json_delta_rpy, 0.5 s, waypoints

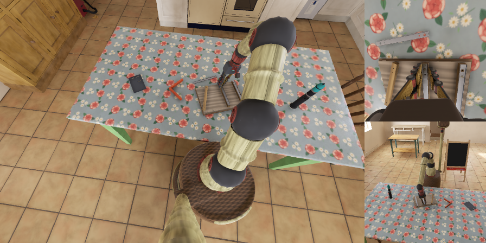R 569 -306 805, 2 18 -98, -9 -98 -18, 18. Base. Camera 34 168 1623, 38 -13 -92, -31 -95 0

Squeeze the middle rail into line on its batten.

{"arm": {"position": {"x": 0.2, "y": 0.3, "z": 0.1}, "rotation": {"roll": 0.1, "pitch": 0.0, "yaw": 0.0}, "grip": 0.10}, "base": {"forward": -0.1, "left": -0.1, "turn_left": 0.0}}
